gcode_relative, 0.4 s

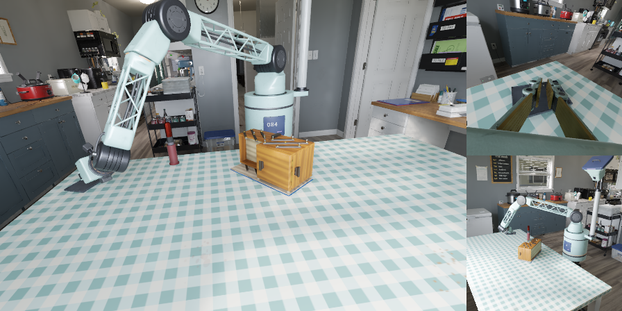R 452 -883 36, -63 -65 -42, -72 70 0, 14. Base. Camera 1327 -337 430, -92 7 -39, 10 99 -6

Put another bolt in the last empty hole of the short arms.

G91 G1 X-7.8 Y-6.4 Z-1.9 A0.0 B0.0 C1.5 S13.9
